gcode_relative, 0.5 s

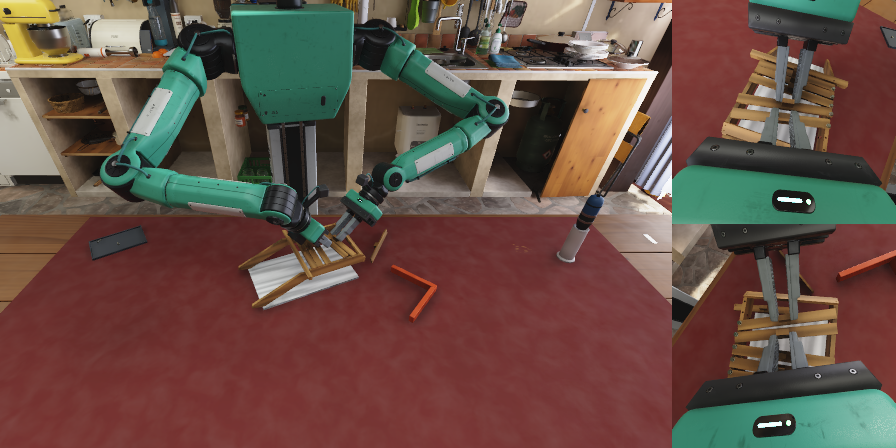R 476 -6 97, -26 53 -81, 90 44 1, 16. L 462 37 100, 29 -75 -60, -93 -36 0, 16. Base. Camera 1194 -165 700, -77 21 -60, 25 97 1

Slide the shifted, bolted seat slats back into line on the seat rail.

T1 G91 G1 X0.0 Y0.0 Z0.0 A0.0 B0.0 C0.0 S0.5
T2 G91 G1 X0.0 Y0.0 Z0.0 A0.0 B0.0 C0.0 S0.0
